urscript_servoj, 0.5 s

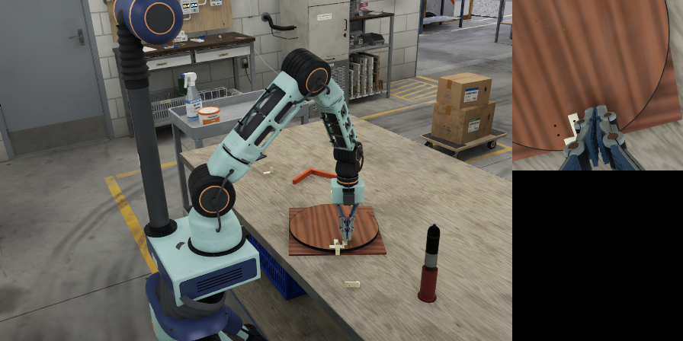R joints 14 39 24 114 -29 33 -30, 473 50 807, 0 0 -100, 87 -50 0, 0. Torso joints 331. Base. Camera -315 -1018 1635, 38 83 -41, 90 -44 -6
servoj([0.2386, 0.6850, 0.4266, 1.9853, -0.5034, 0.5717, -0.5178])
rq_move(255)
set_torso([0.331])
set_base([0.000, 0.000, 0.0000])

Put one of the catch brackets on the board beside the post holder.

servoj([0.2425, 0.6775, 0.4312, 1.9870, -0.4994, 0.5771, -0.5210])
rq_move(229)
